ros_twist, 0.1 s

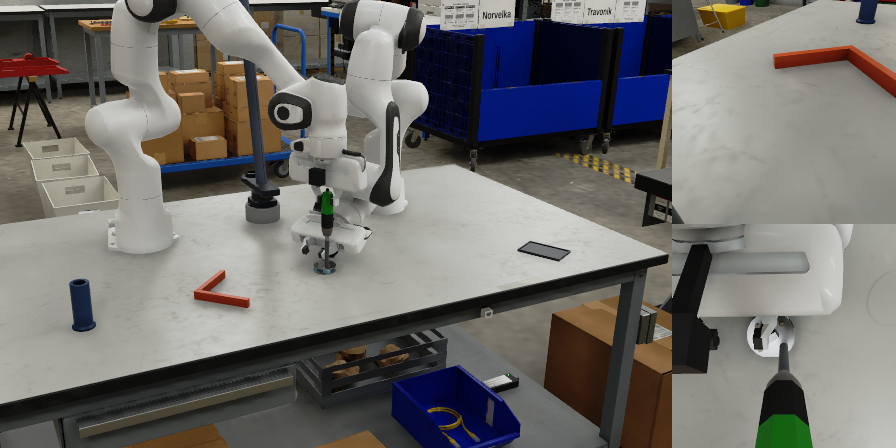R 438 -6 190, 1 0 -100, 88 48 0, 27. L 386 -15 39, 47 -82 -33, -87 -50 -2, 40. Camera 1992 -768 749, -84 42 -34, 45 89 1

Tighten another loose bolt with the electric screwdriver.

right_twist: {linear: {x: -0.003, y: 0.000, z: -0.014}, angular: {x: 0.00, y: 0.00, z: 0.00}}
right_gripper: {position: 0.000}
left_twist: {linear: {x: 0.000, y: 0.000, z: 0.000}, angular: {x: 0.00, y: 0.00, z: 0.00}}
left_gripper: {position: 0.040}
